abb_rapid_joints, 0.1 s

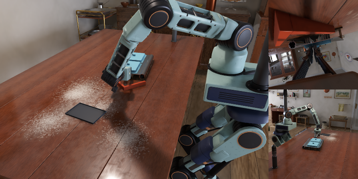R joints -44 67 -30 99 -47 60 -33, 510 -95 62, 10 -95 -29, 99 12 -3, 6. Torso joints 306. Base. Camera 111 928 554, 29 -82 -49, -94 -33 0
MoveAbsJ [-44.0,67.4,-29.7,98.7,-47.2,60.0,-33.3], vmax, fine, tool0;
g_MoveTo 6.0;
Set_torso [306.5];
Set_base [0.0,0.0,0.0];

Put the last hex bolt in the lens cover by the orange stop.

MoveAbsJ [-44.0,67.3,-29.7,98.8,-47.3,59.8,-33.4], vmax, fine, tool0;
g_MoveTo 0.0;
Set_base [0.1,0.0,0.0];
